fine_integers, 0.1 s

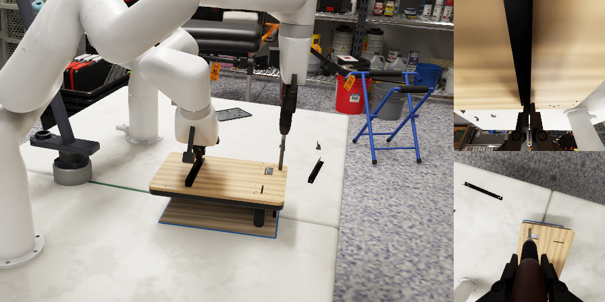R 551 60 279, 0 1 -100, 26 -97 -1, 34. L 344 36 128, -6 47 -88, -99 -11 1, 1. Camera 670 -1010 610, -22 89 -40, 96 26 5
55127,5958,27906,-31089,-4064,6,3399,34402,3604,12773,-20602,18576,5279,127

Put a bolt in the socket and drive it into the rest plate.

55103,5948,27972,-31106,-4065,67,0,34374,3498,12884,-20613,18613,5276,0
